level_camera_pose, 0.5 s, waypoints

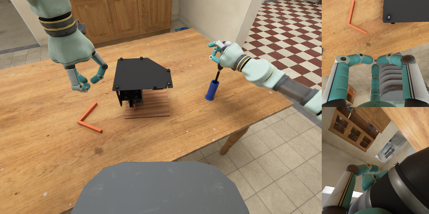R 205 326 608, -57 0 82, -81 15 -57, 2, tips 0 0 136, -4 -3 82, 14 -16 79. L -204 291 323, 0 100 0, 84 0 54, 13, tips 0 14 133, 13 -8 133, -13 -7 132. Base. Camera 595, 0 77 63, 100 0 0
R551582402443500582419515443002t500500500i500500500m500500500 L449573331500600500584500554013t500500500i500500500m500500500 B500500500

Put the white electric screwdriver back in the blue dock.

R551598402443501582419514443003i513521441m465518442 Lt500499500i499500500m501500500
